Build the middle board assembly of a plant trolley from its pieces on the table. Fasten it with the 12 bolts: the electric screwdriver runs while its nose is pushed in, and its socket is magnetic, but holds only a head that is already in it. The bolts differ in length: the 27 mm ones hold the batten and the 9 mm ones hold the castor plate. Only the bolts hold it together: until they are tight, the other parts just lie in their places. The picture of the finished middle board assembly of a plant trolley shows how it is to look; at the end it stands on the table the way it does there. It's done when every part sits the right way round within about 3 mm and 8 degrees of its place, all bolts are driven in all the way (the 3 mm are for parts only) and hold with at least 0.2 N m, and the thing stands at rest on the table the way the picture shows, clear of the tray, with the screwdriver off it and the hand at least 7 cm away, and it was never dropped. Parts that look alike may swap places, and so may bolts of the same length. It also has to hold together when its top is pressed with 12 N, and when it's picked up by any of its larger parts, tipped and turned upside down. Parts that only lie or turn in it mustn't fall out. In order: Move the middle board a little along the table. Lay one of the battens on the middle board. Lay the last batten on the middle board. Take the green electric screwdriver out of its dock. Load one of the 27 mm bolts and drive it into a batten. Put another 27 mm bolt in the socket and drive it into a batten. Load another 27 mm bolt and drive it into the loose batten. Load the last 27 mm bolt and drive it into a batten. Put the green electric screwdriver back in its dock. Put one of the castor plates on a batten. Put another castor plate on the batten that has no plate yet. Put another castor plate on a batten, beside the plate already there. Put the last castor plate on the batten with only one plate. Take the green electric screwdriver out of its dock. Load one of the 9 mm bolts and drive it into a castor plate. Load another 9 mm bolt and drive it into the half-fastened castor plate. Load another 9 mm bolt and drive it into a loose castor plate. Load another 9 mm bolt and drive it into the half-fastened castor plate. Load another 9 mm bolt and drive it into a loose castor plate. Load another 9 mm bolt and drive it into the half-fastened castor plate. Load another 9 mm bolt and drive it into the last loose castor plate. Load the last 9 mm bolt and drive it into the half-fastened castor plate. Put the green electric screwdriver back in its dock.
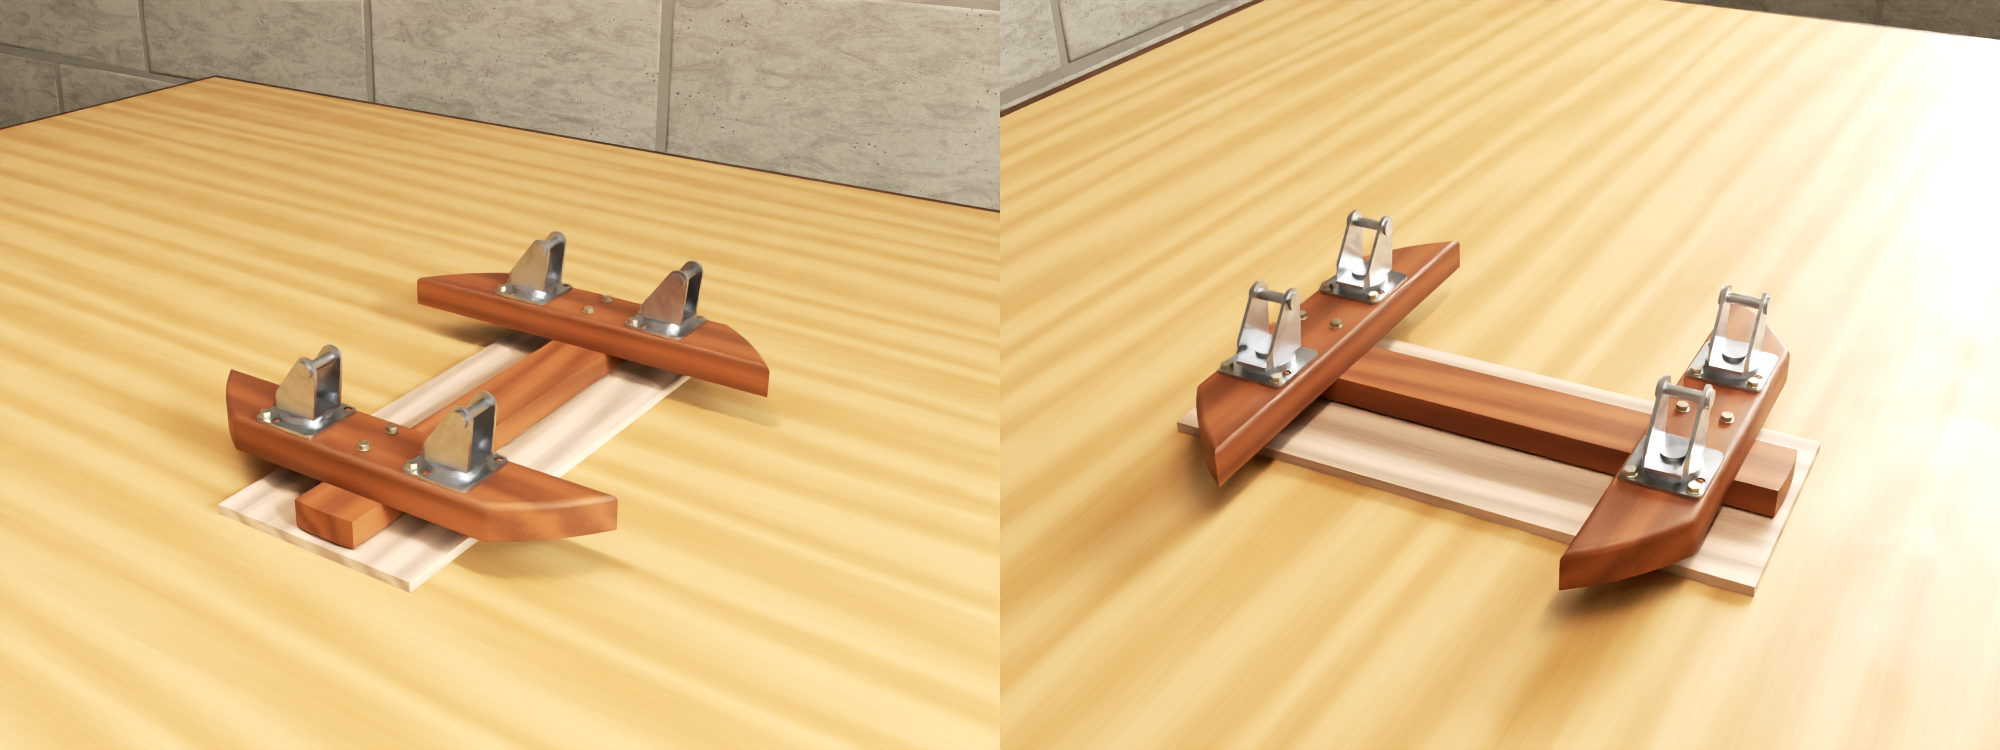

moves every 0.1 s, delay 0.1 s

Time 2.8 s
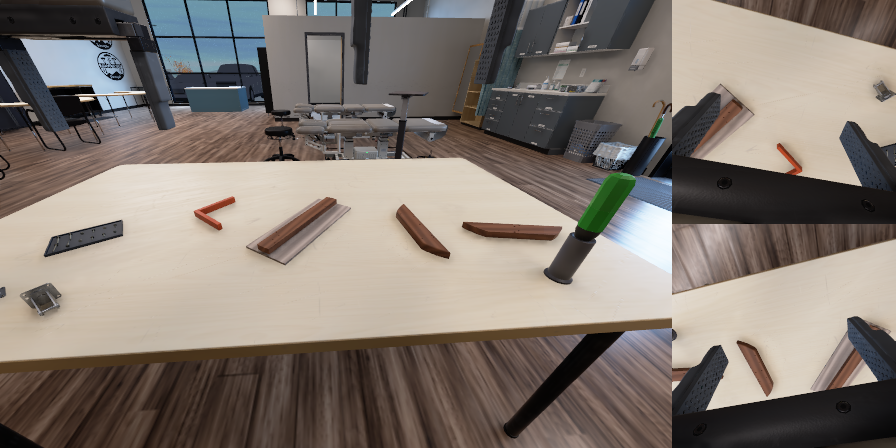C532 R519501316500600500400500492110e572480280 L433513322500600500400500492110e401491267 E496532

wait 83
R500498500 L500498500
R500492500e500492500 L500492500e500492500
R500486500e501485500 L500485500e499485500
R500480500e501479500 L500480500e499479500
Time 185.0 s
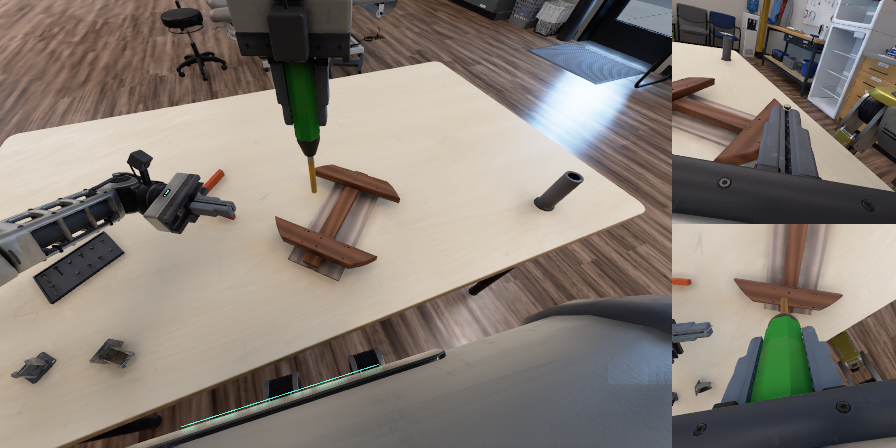C555 R485546324501600499600499496033e557490314 L453587320599500484484500401002e394556263 E485555

R449495491500497501500e451497495
R450496491
R453497492501498500500
R458499493
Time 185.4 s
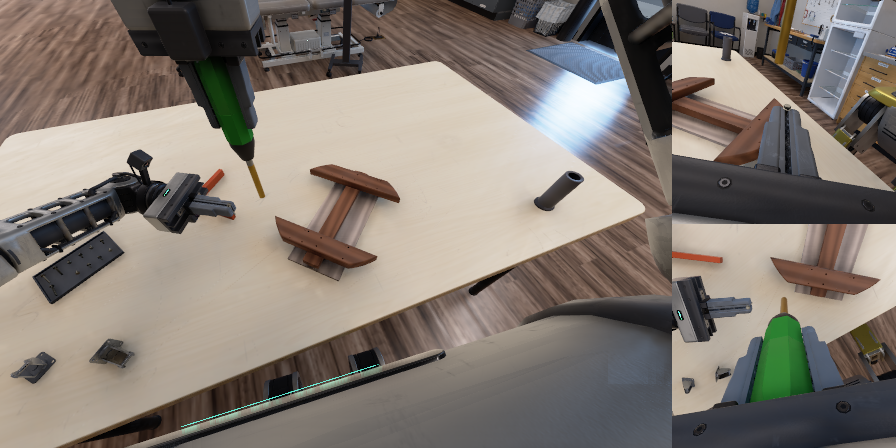C555 R466545320500600499600500499033e540490312 L453587320599500484484500401002e394556263 E485555

R467502495
R475504496
R485504498
R493502500
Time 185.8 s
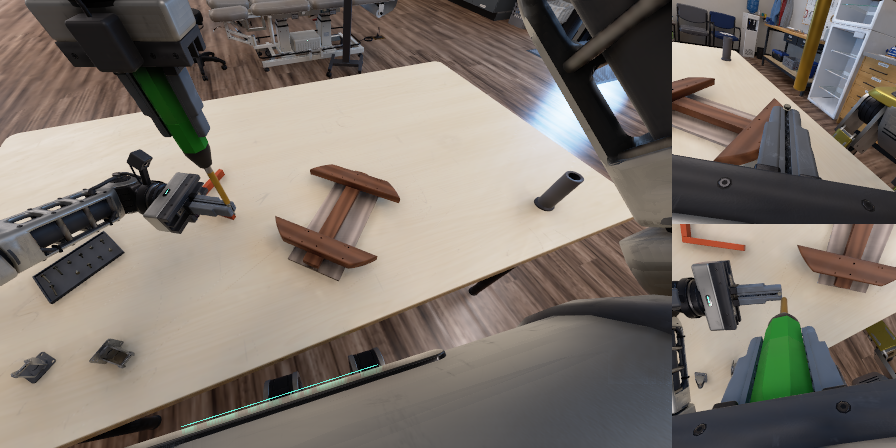C555 R452546318500600500600500500033e524493308 L453587320599500484484500401002e394556263 E485555

R498500501
R499499500500499500500
hold
hold
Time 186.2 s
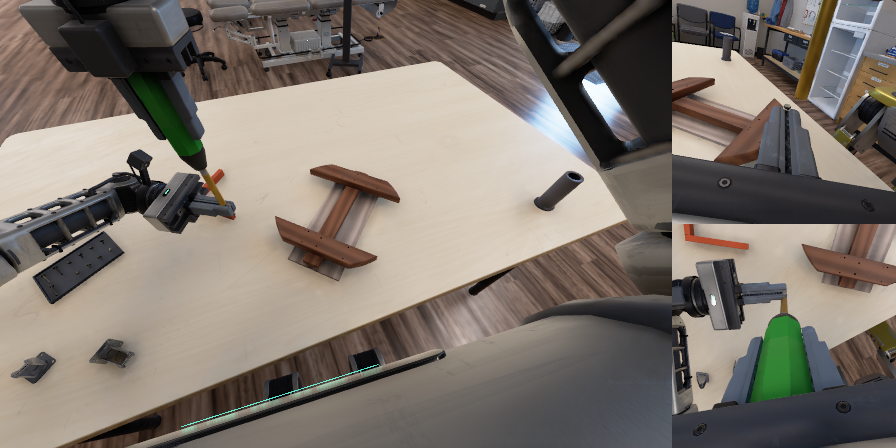C555 R451547318500600500600500501033e523493308 L453587320599500484484500401002e394556263 E485555

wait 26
R501499501
R501500502
R502501503
R502502505
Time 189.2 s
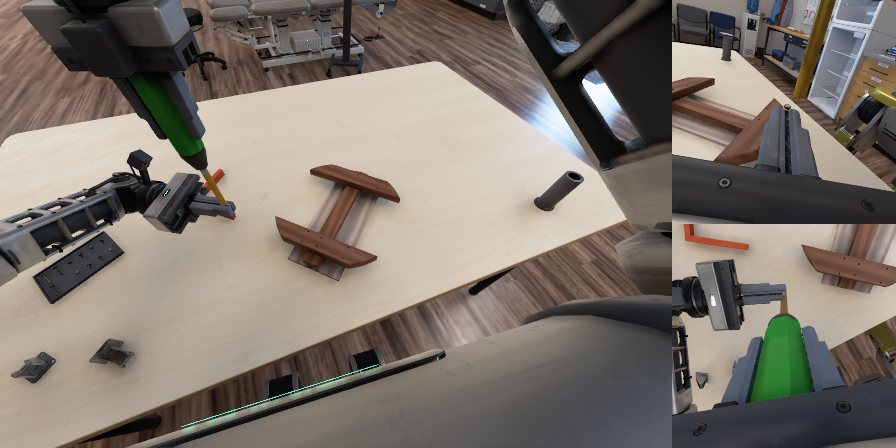C555 R452547319500600500600500501033e523494308 L453587320599500484484500401002e394556263 E485555

R502503504
R501503502
R500502500
R500501500
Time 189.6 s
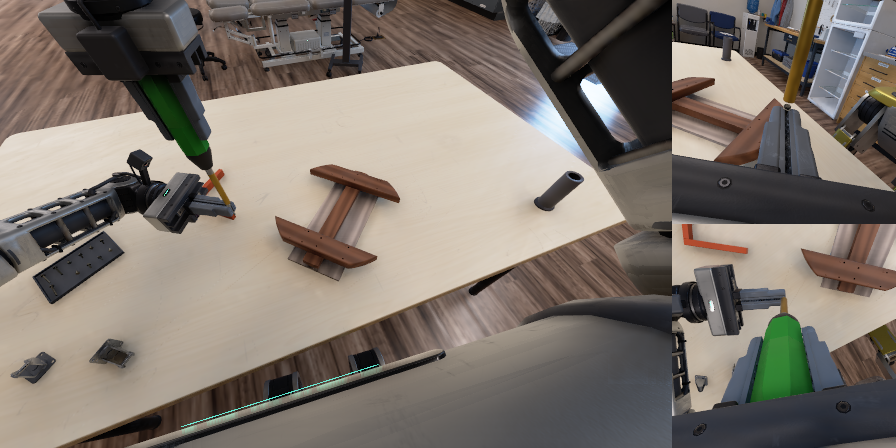C555 R452549320500600500600500501033e524494309 L453587320599500484484500401002e394556263 E485555

R500501500
hold
hold
R500499499 L500499500
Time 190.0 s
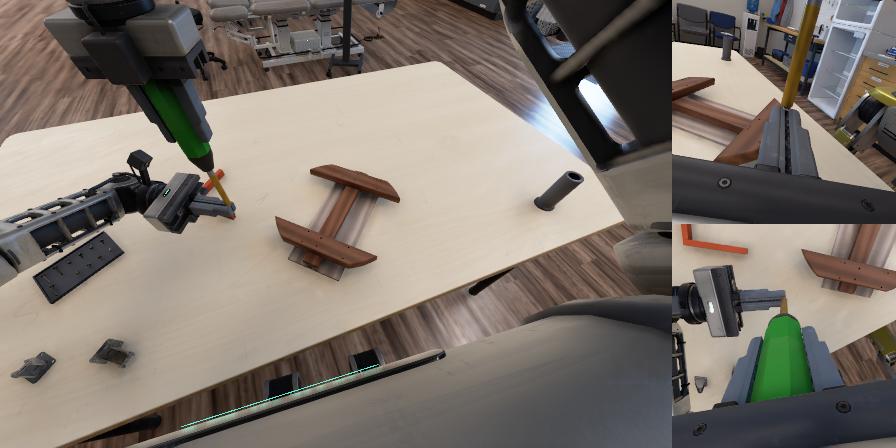C555 R452549320500600500600500501033e524495309 L453587320599500484484500401002e394556263 E485555

R500500499
hold
R501501500500505500500
R501502500500515500500
R501502500500522500500
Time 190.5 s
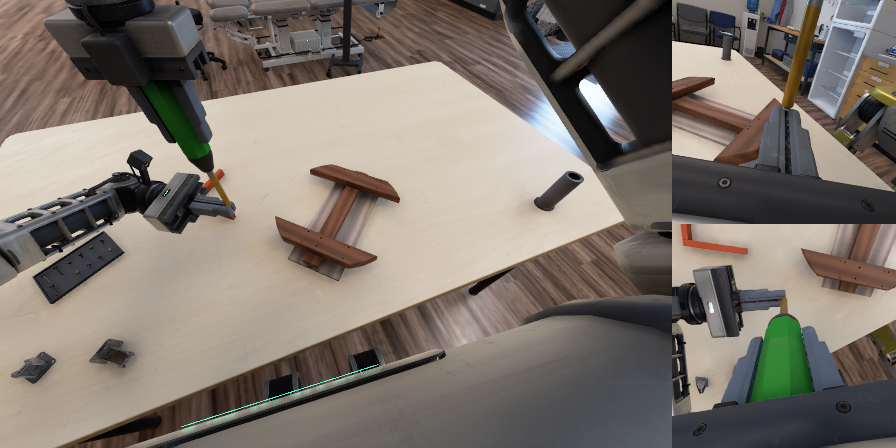C555 R452550320500600500600500498033e524495309 L453587320599501484484500401002e394556263 E485555

R500503500500526500500
R500502500500512500500
R500501499500484500500
R500500499500465500500
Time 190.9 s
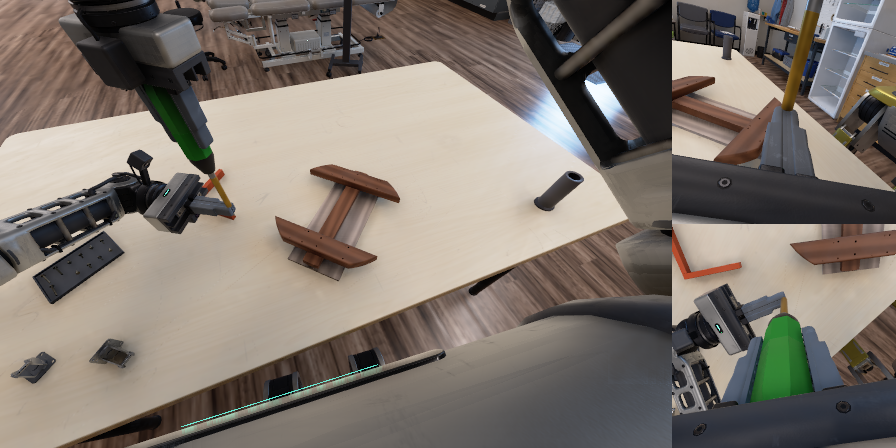C555 R452550320500600500597500474033e524494309 L453587320599501485485500401000e394556263 E485555

R500501500500459500500
R500501500500458500500
R500501500500458500500
R500501500500458500500
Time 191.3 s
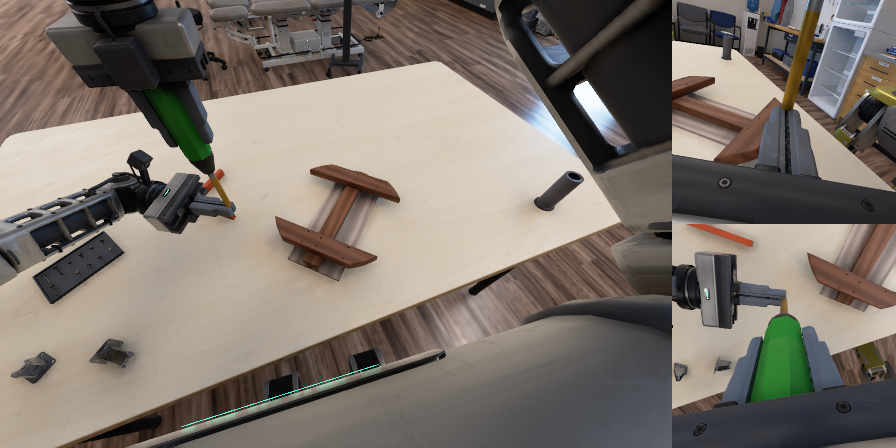C555 R452550320500600500597500526033e524496310 L453587320599501485485500401002e394556263 E485555

R500501500500458500500
R500500500499458500500
R500501500499458500500
R499501500500457500500
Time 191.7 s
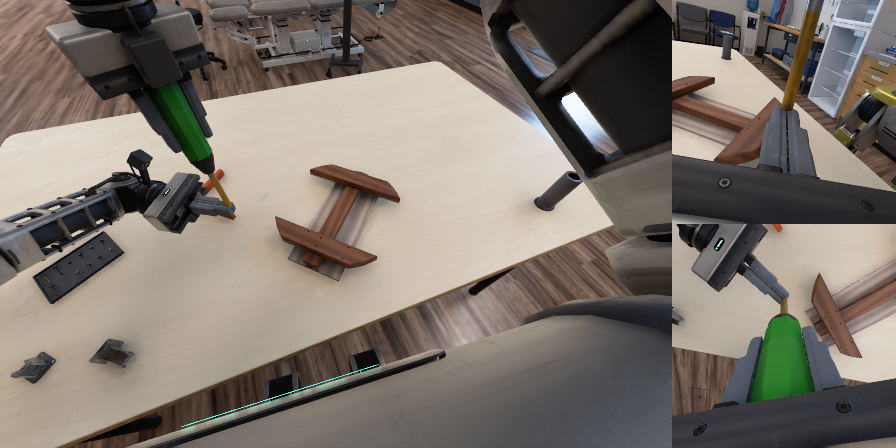C555 R452550320500600500563500578033e524499311 L453587320599501484484500401000e394556263 E485555

R499501499500457501500
R500500499500467501500
R500498499500484500500
R500497500
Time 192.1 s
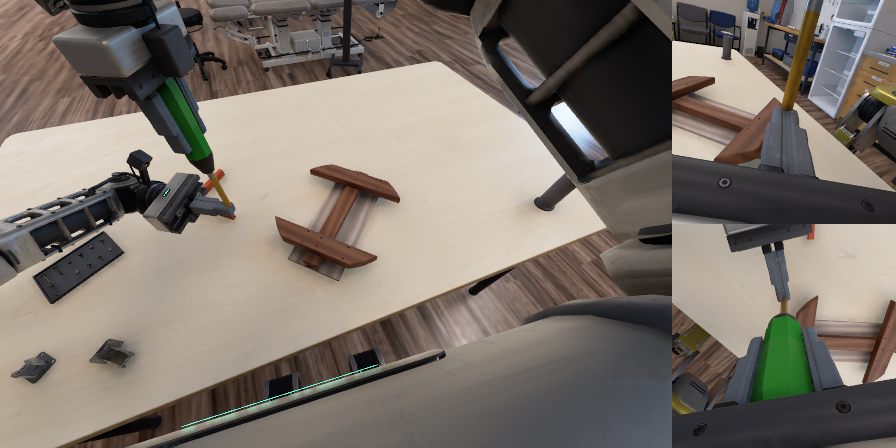C555 R452550320500600500509500600033e524501312 L453587320599501485485500401000e394556263 E485555

hold
hold
hold
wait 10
R500498499
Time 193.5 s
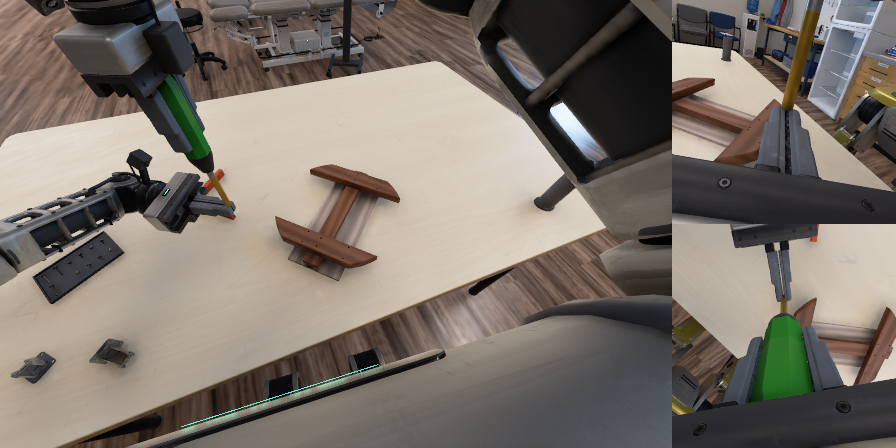C555 R452550320500600500506500600033e523501312 L453587320599500484484500401002e394556263 E485555

hold
hold
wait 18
L500500500500500500515
L500501500500500500510
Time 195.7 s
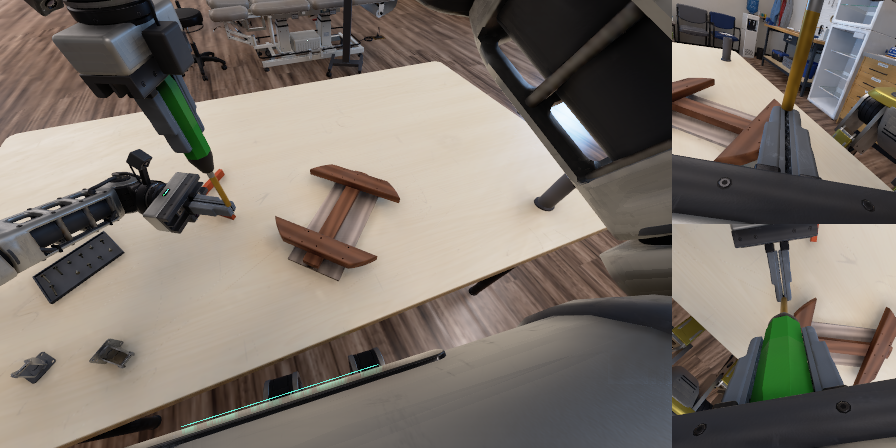C555 R452550320500600500506500600033e523501312 L453587320599500484484500401004e394556263 E485555

hold
hold
hold
R503499503 L497499500
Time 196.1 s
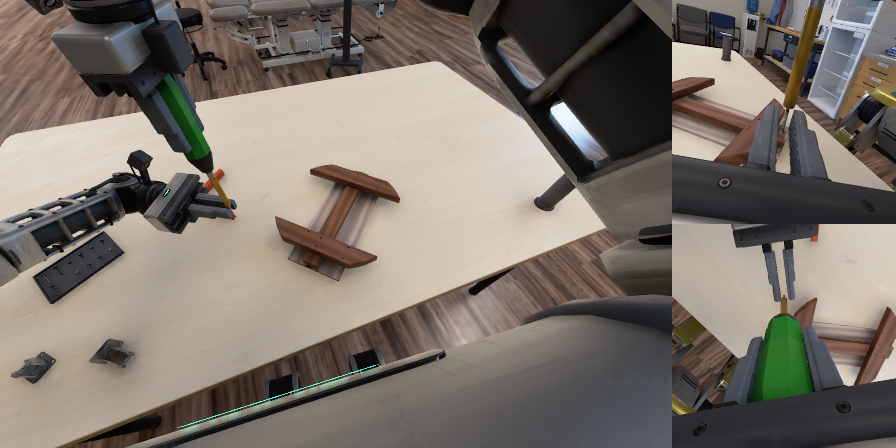C555 R452550320500600500506500600033e523501312 L453587320599500484484500401012e395556263 E485555

R507500506 L492499501
R515502512e515498506 L485500502498498501500
R523503518 L479501501495495502503
R531504524 L472503501491490504500
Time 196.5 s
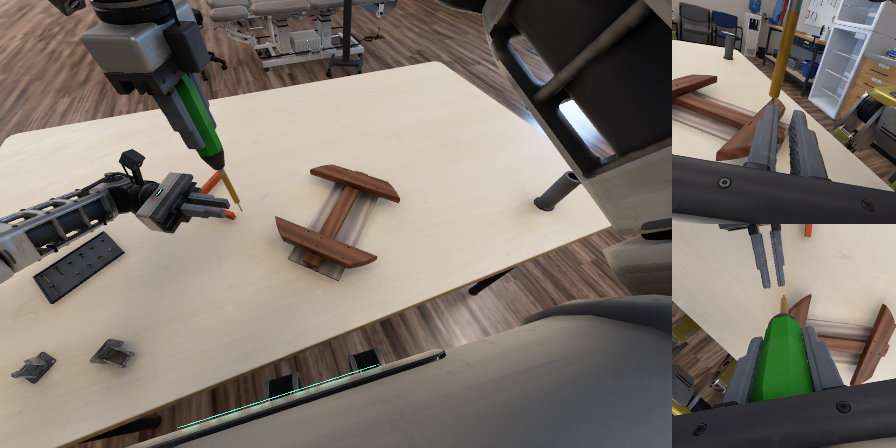C555 R458551325500600500506500600033e529501315 L447587320599501488488496401015e393555262 E485555

R536505528 L467506501487486506494
R538505530 L465507500483482507500e476486472
R539505531 L464508498480479508500
R540506531 L463508497479478509500
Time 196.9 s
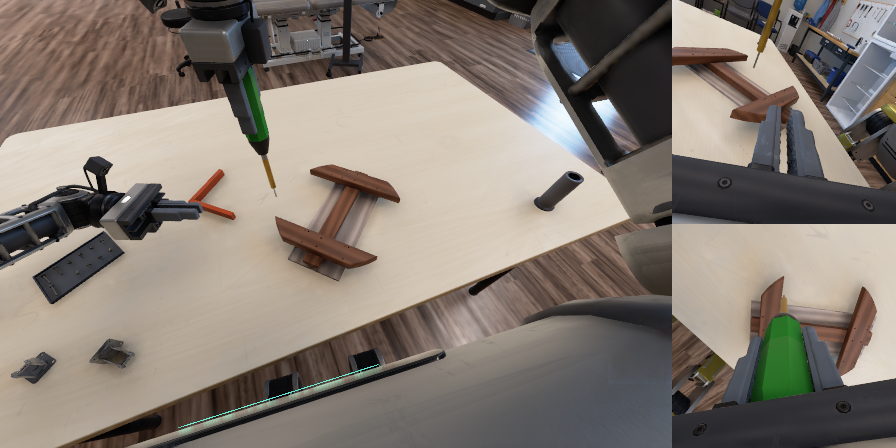C555 R472553336500600500506500600033e540503318 L434590320599509508510476403008e386552254 E485555

R540506530 L462508498479478509500
R540506530 L462509498479477509500
R540504531 L462510496479477509500
R540504531 L461510495479478509500
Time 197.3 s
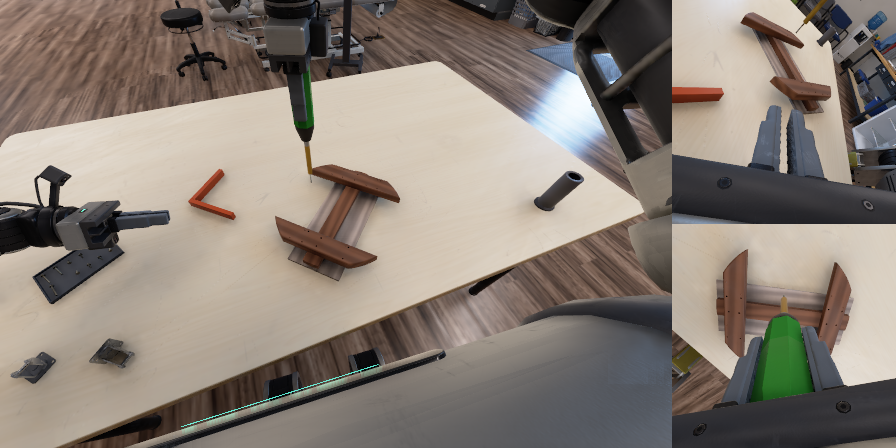C555 R491557351500600500506500600033e557507321 L416594319587532538549450429008e376542235 E485555

R540506530 L461509495479478509500
R539507530e520504499 L461510494478477509500
R536507528 L462510493478477509500
R530508524 L461510493478478509500
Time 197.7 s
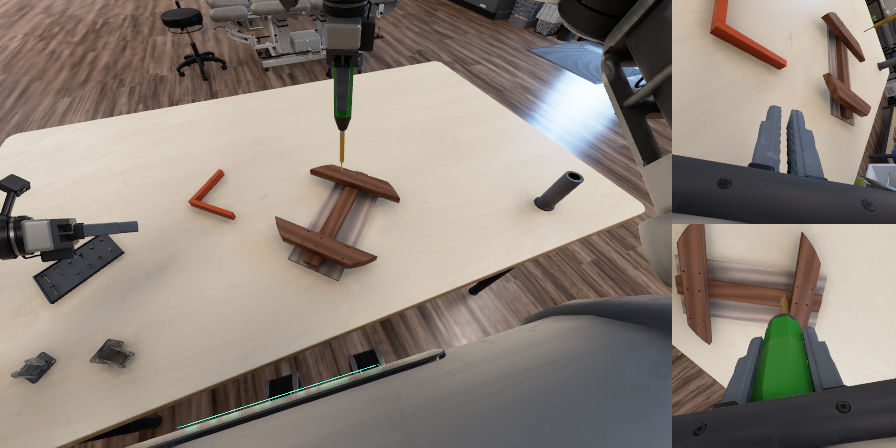C555 R506560363500600499506501600033e564509321 L401598316569553549572441463008e374536227 E485555

R524513519 L459510493478478509500
R516515513 L459510492478477509500
R507515506 L460510491479477510500e499487500
R502512502 L460509490479477510500
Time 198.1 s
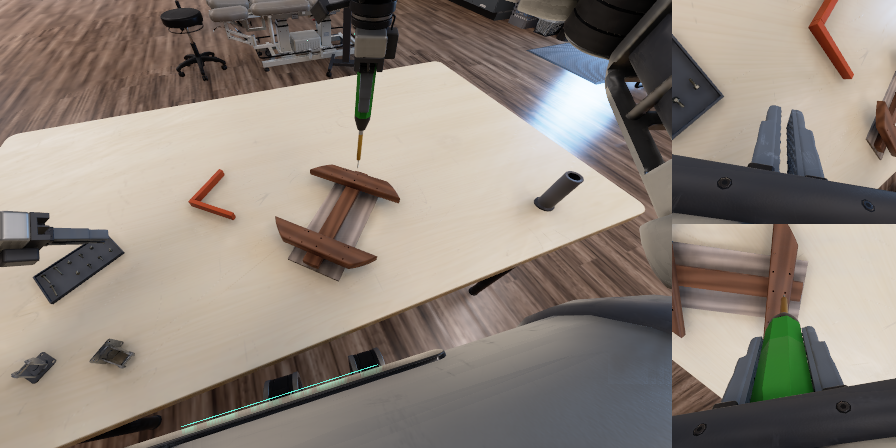C555 R515566370500600500506500600033e568512321 L383602313544577547584447508008e373531223 E485555

R500509500 L460509490478477509500
R500505500 L460509490478477509500
L460508489478477509500
L461508489479478509500
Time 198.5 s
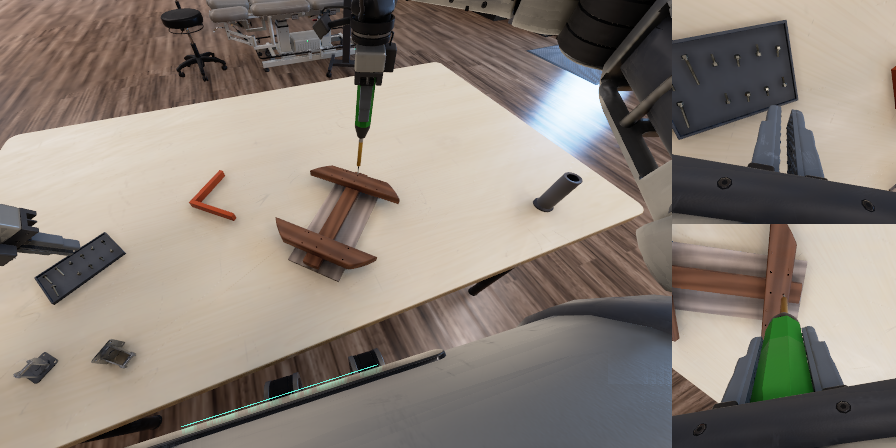C555 R515570370500600500506500600033e568515322 L366607309519594530580468551008e373528227 E485555

L463508489480479509500
L470511490483482507500
L478516492487486505500
L486520495491491504500
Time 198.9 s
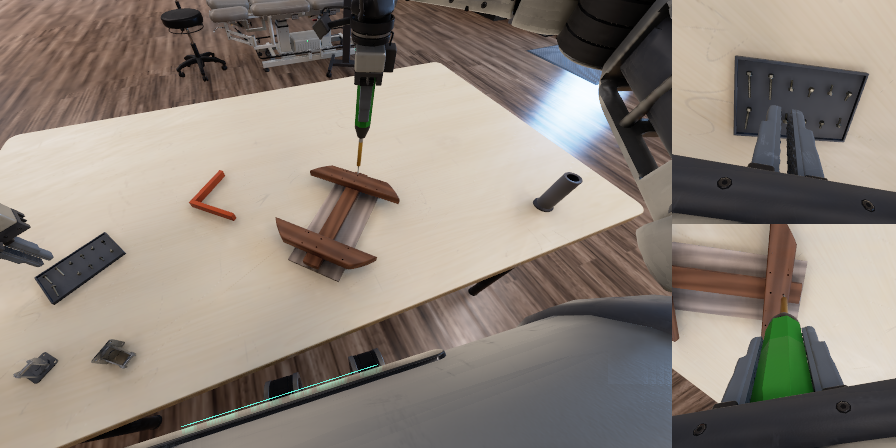C555 R515570370500600500506500600033e568515322 L352611304503600506563493577008e375527238 E485555

L493520497
L498517499499499501500
L500511500
L500506500500500500500
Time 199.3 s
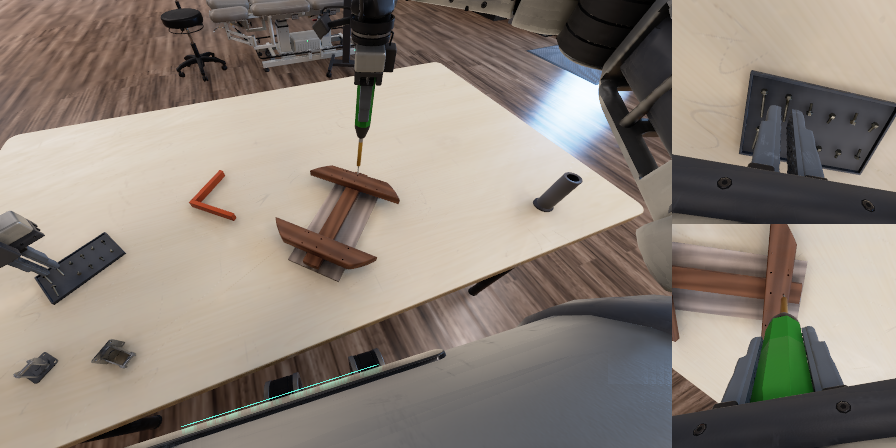C555 R515570370500600500506500600033e568515322 L349619303500600500559500581008e378532245 E485555

hold
hold
hold
hold
L500500500
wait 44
R500499499
R500500499 L500501500
L501503501
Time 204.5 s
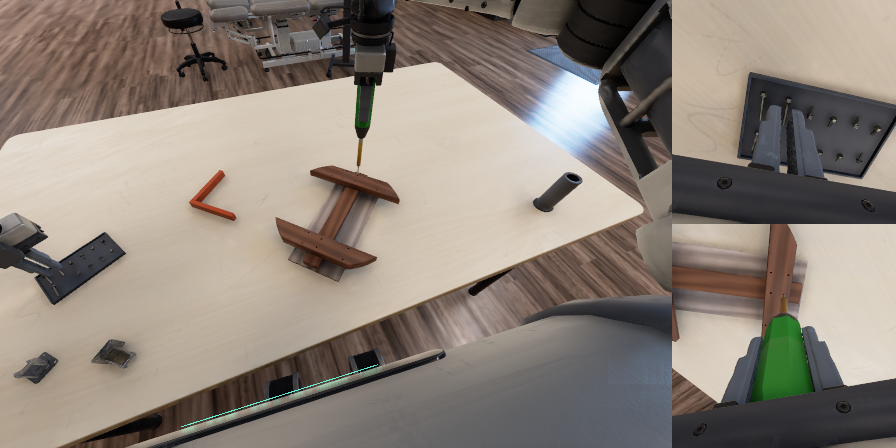C555 R515570370500600500506500600033e568515322 L349620303500600500559500581008e378532246 E485555

R500501500 L501505501
R500501499 L501505500
R500501499 L501505500
R500501500 L500505500500500500503
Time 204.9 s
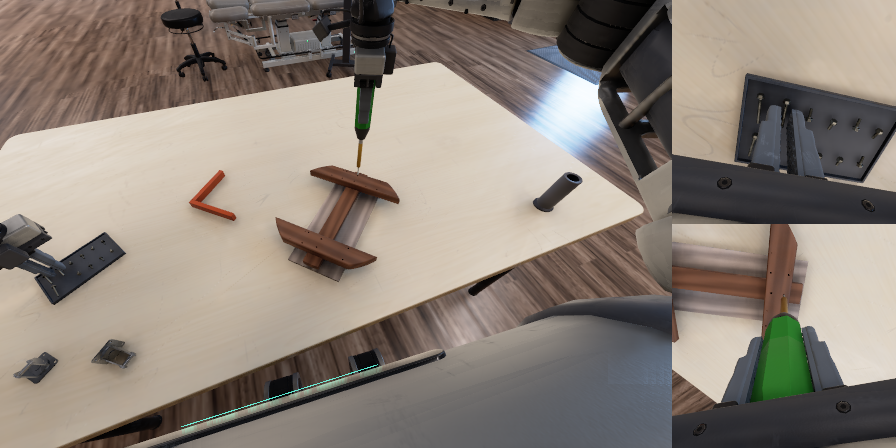C555 R515571370500600500506500600033e569515322 L349622303500600500559500581008e378533246 E485555

R500501500 L500505500500500500503
R500500500 L500503500500500500496
R500499500
R500499501
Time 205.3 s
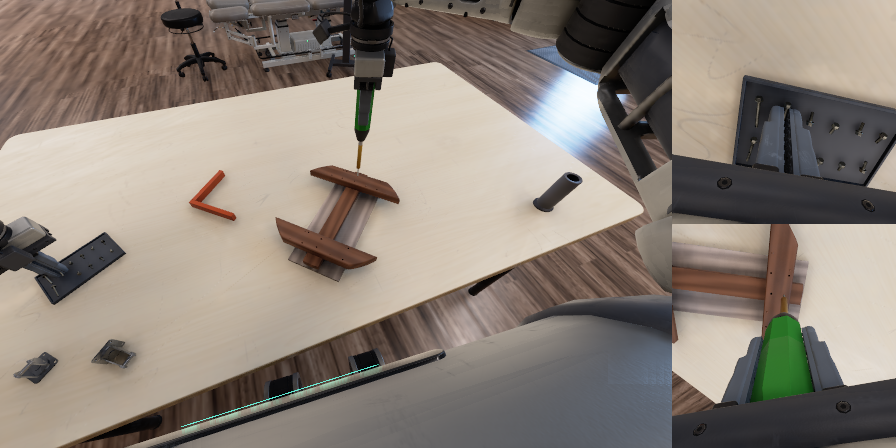C555 R515572370500600500506500600033e569516322 L349623303500600500559500581004e379534247 E485555

R499499500
R499499499 L499501500
R500499499 L498501501
R502499500 L497501502
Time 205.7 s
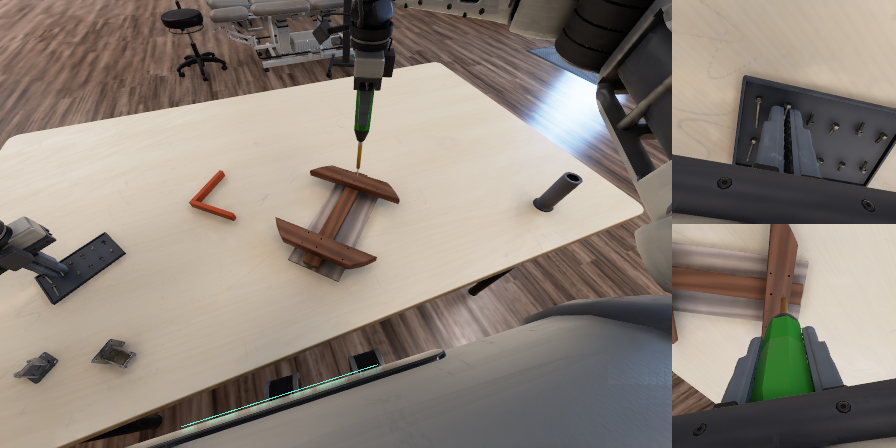C555 R515572370500600500506500600033e568516322 L349623303500600500559500581004e379534247 E485555

R501499501 L497501502
R500499501 L498501502500500500495
R499500500
R499501499 L499502500
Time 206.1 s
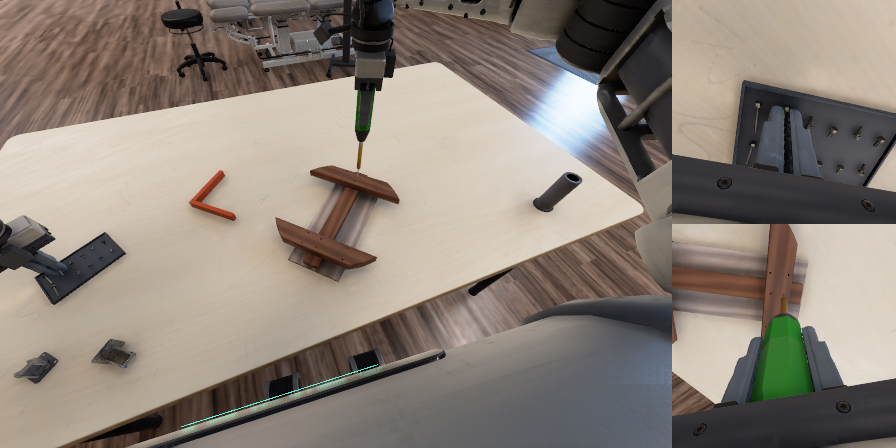C555 R515573370500600500506500600033e568516322 L348623304500600500559500581002e379535249 E485555

hold
hold
hold
hold
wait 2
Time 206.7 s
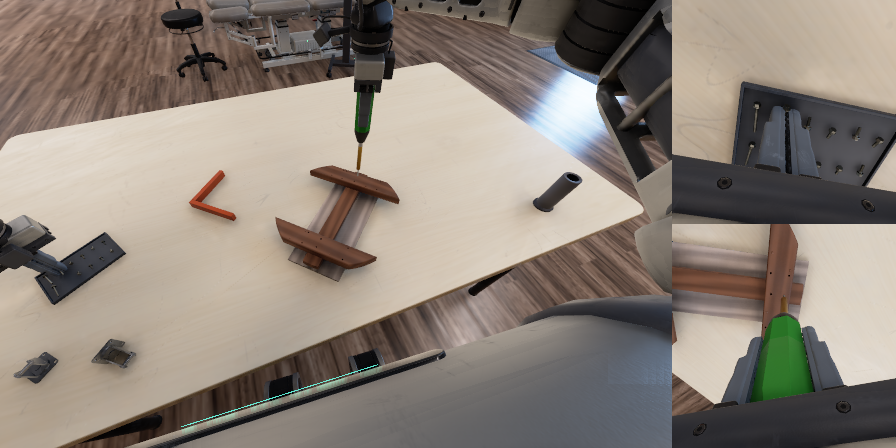C555 R515573370500600500506500600033e569516322 L348623304500600500559500581002e379535249 E485555

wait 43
R500501500 L499498500
R500504500 L500493500
R500508500 L500484500
R500511500 L501476500
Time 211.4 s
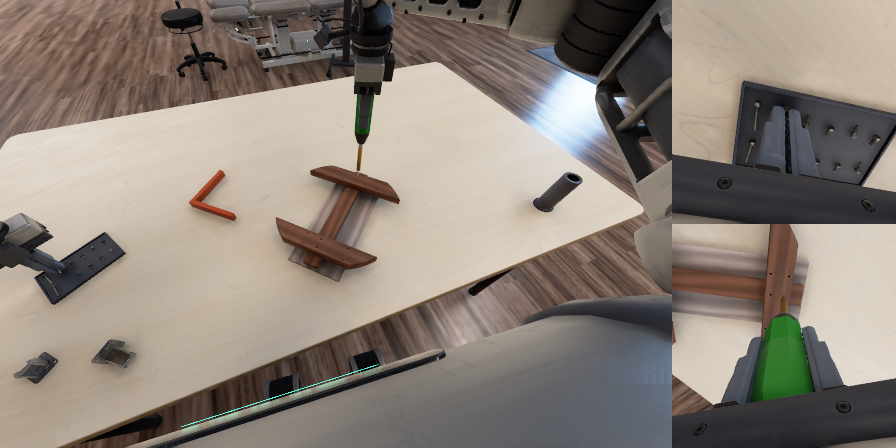C555 R515575370500600500506500600033e569516322 L348621304500600500559500581002e379534248 E485555

R500511500 L508473502502503498500
R499509500 L516473504504506496500
R500508500 L527478509507511494500
L539484514509515491500
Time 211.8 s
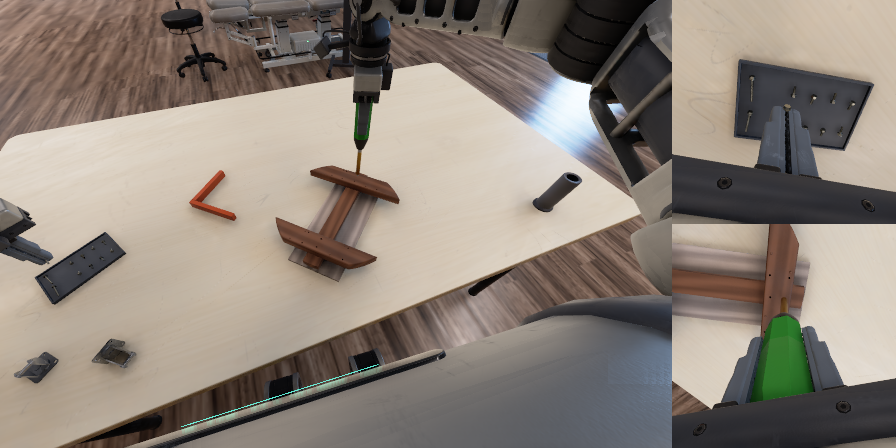C555 R515578370500600500506500600033e568519323 L355609307505600506566492575002e376528241 E485555

L548490517512519489500
L553492518514521488500
R500506500 L556493517516522488500
L557493517518522488500
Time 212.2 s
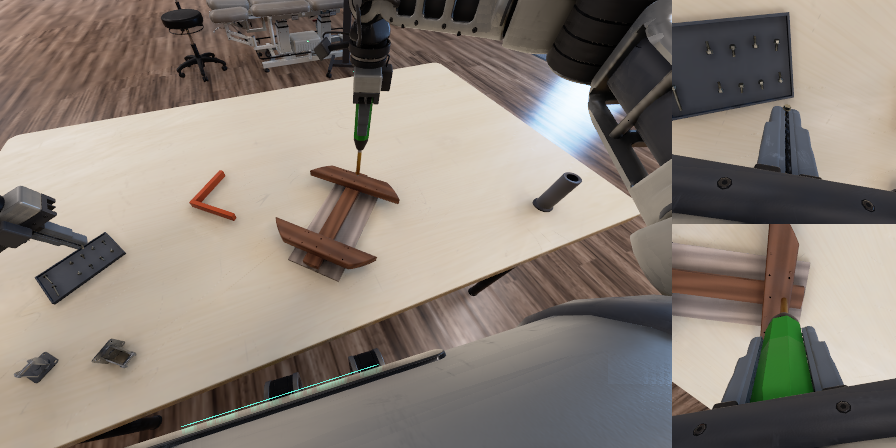C555 R515578371500600500506500600033e568519323 L377605314525594521582468548002e375528236 E485555

L556493516520522489500e499504493
L555492515521521490500
L555492514523521491500
L555492512525520492500
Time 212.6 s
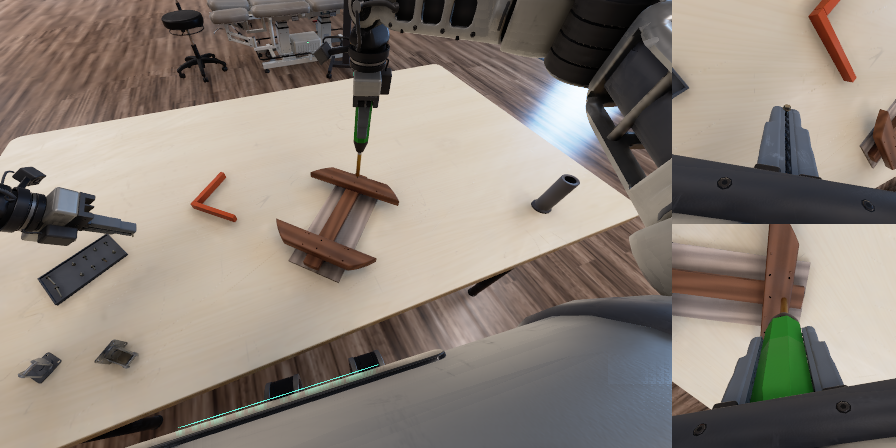C555 R517582370500600500505500600033e571522322 L401606318544582535585449513002e378533232 E485555

L553491511526518493500
L550490508527517494500
L548490506529516494500
R500506500 L546490504530515495500
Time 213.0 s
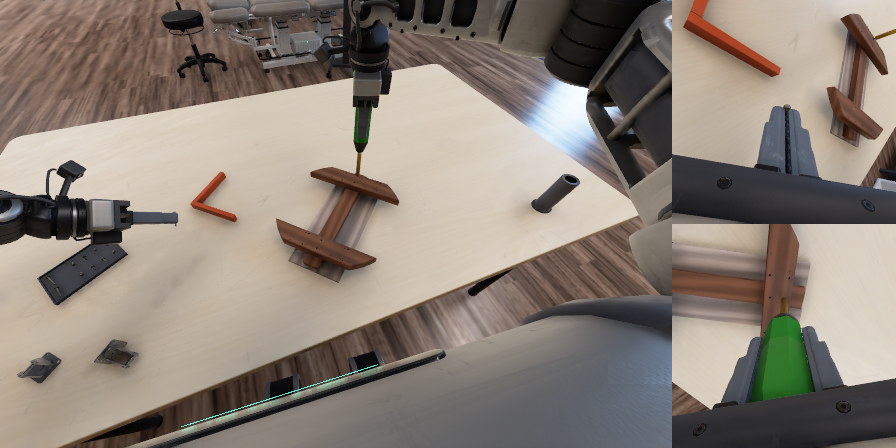C555 R515580371500600499506500600033e568519323 L423599324565557550576446463002e375539231 E485555

L543490502530513496500
L540490499531511496500e504528494
L537490496532509497500
L533489494532507497500
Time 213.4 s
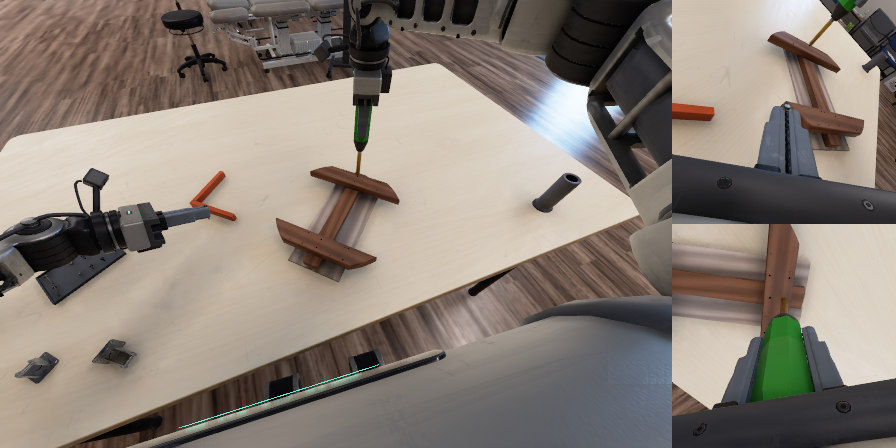C555 R515579371500600500506500600033e568519323 L439594324576532557565464433002e376547230 E485555

L528489493530505498500
L524492493526504498500
L517494494520502499500
L511496496513501499500
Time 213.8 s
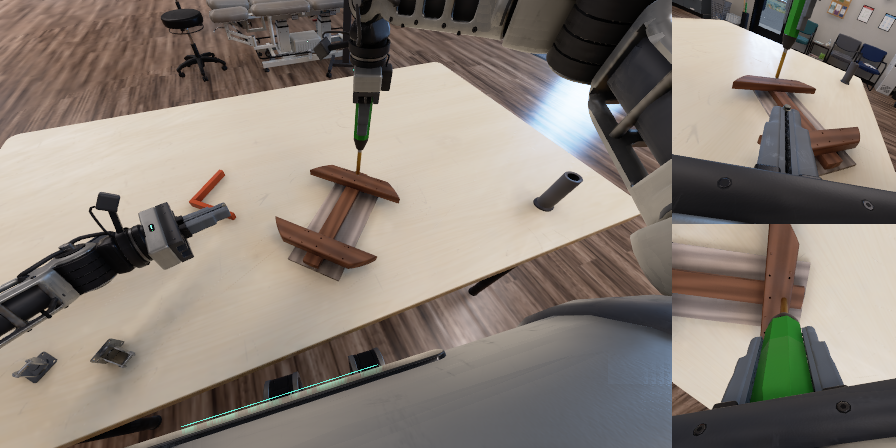C555 R515578371501600500506500600033e568519323 L451588321580504560560495420002e382562225 E485555

L506498498507501499500
hold
hold
L500500501
